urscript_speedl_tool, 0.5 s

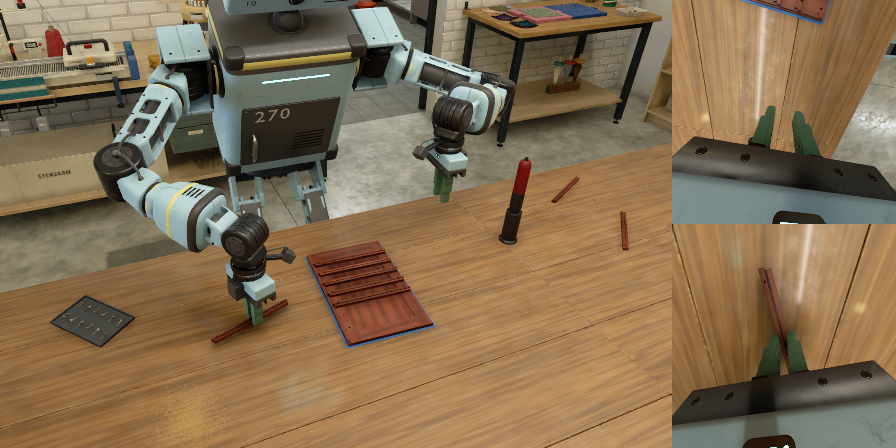R -164 817 838, 1 100 0, 64 0 -76, 11. L 264 695 1140, 0 100 -1, -32 0 95, 25. Base. Camera 1604, 1 57 82, 100 -1 0

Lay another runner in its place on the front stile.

speedl(in_tool([0.116, 0.028, -0.054, 0.00, 0.01, 0.44]), a=5) # right
rq_move(254) # right
speedl(in_tool([0.001, 0.002, -0.202, 0.00, 0.00, 0.00]), a=5) # left
rq_move(196) # left
set_base([0.000, 0.000, 0.000])
